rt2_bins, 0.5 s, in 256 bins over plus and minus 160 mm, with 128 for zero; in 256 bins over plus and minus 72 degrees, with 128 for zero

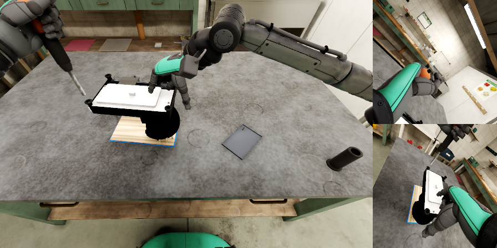R 467 42 247, 4 8 -100, 47 88 9, 71, tips 15 -12 123, 15 106 124, 6 43 75, -10 41 66, -21 39 60. L 523 233 441, 45 -88 11, -88 -46 -11, 0, tips 36 -64 103, 20 -37 69, 5 -35 69, -10 -33 63, -22 -33 59. Base. Camera 137 -1 529, 64 -1 -77, -1 -100 0

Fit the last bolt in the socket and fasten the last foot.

0 130 122 146 128 128 123 117 128 136 129 128 119 129 128 128 128 128 128 128 128 128 128 82 110 115 131 126 112 255 128 128 128 128 128 128 128 128 128 128 128 128 128 128 128 128 128 128
